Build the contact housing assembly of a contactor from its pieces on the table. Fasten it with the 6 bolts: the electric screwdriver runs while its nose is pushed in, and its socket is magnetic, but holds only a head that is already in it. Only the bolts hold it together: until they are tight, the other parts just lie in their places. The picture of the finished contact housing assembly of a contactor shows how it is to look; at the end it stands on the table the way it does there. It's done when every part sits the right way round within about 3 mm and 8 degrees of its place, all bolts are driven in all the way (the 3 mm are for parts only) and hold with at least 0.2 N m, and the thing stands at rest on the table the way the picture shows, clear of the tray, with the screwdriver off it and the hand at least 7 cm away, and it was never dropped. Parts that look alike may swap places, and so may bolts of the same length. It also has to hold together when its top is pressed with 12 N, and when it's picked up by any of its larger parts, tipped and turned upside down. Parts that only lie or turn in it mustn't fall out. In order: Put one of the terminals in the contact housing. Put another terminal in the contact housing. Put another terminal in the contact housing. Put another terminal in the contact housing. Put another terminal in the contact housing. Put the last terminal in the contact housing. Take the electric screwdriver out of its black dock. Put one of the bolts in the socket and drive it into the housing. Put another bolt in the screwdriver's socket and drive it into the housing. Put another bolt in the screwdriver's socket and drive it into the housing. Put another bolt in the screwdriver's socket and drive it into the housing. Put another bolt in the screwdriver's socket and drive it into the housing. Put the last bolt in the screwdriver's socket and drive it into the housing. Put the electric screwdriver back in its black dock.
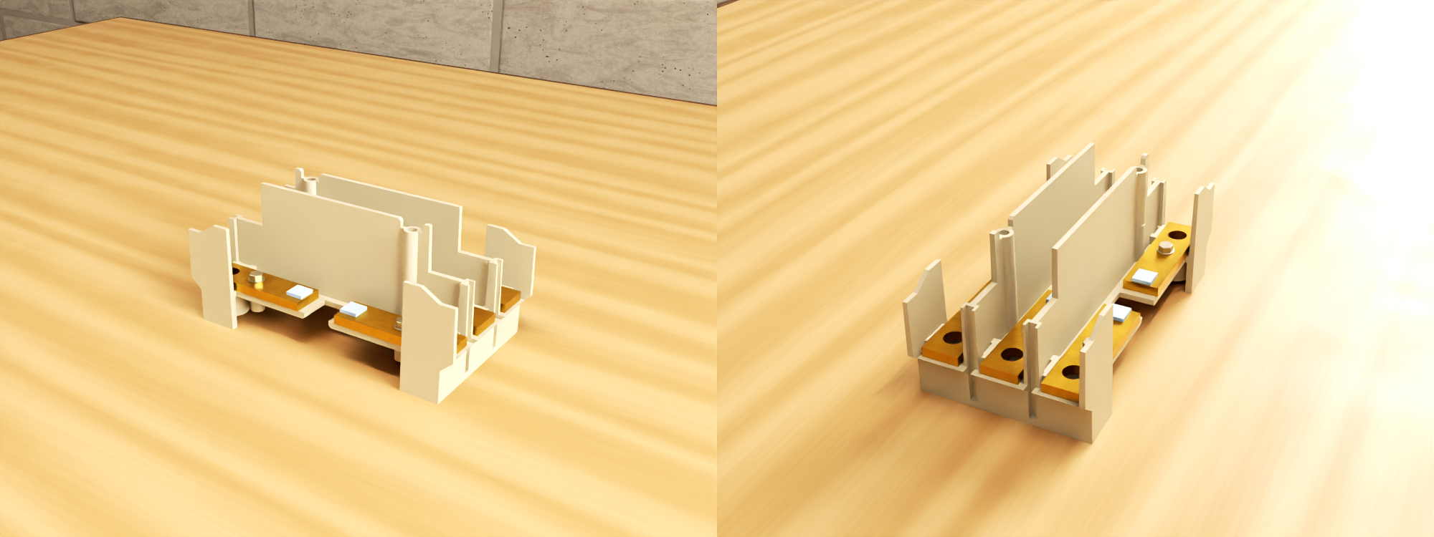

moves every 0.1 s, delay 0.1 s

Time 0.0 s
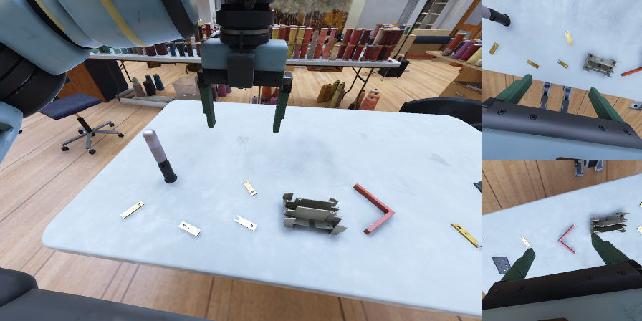C545 R604546286500600500401500513110e630497213 L498539318500600500599500487110e427508303 E507545

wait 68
R500501500 L500501500
hold
R500501500e501494500 Le498496500
Re502490500 L500501500
Re502488501 Le497491500
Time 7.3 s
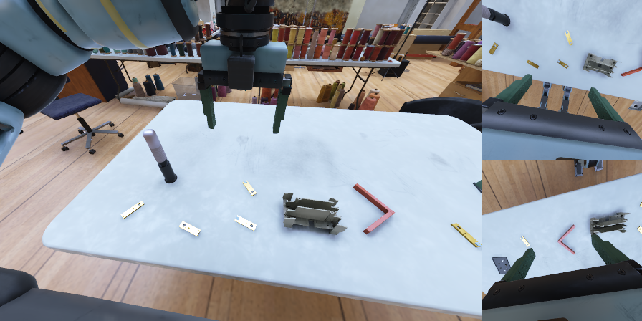C545 R604547286500600500401500513110e630497213 L498539318500600500599500487110e427507303 E507545

R500502500e502487501 Le497492500
Re501485501 Le497490499
Re501484501 Le497489499
Re501483502 Le497488498
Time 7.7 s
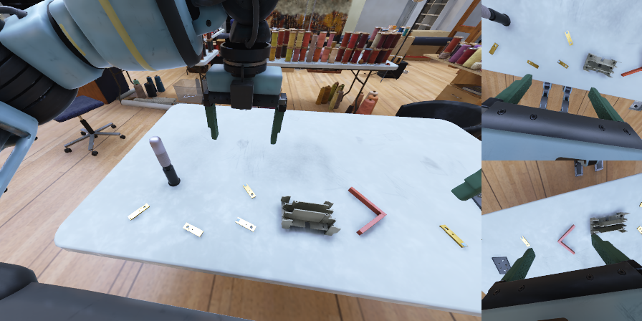C545 R605556289500600500401500513110e631500216 L499548320500600500599500487110e426512306 E507545

Re501482502 Le498487498
Re500483502 Le498489498
R500500500e499485502 L500500500e499490497
R500499500e499488501
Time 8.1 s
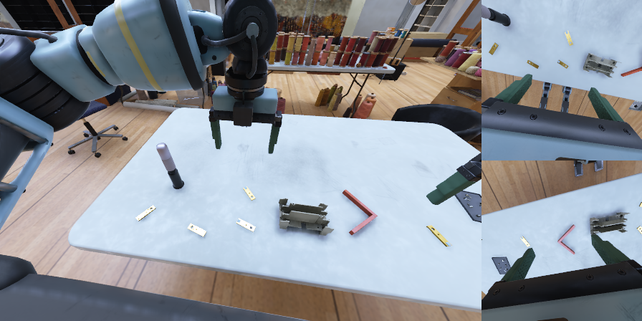C545 R605566292500600500401500513110e632502220 L499558324500600500599500487110e425517309 E507545

R500498500 L500498500
Re500495500
hold
hold
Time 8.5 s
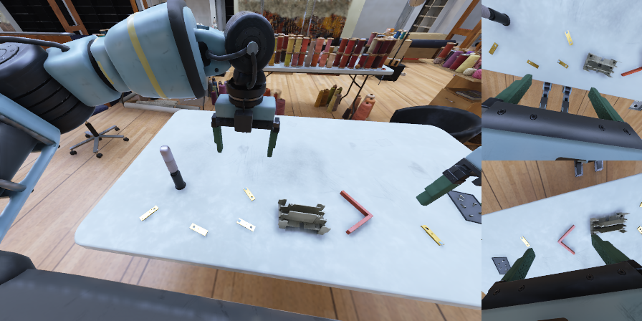C545 R605570294500600500401500513110e632503223 L500562326500600500599500487110e425519310 E507545

hold
hold
hold
hold
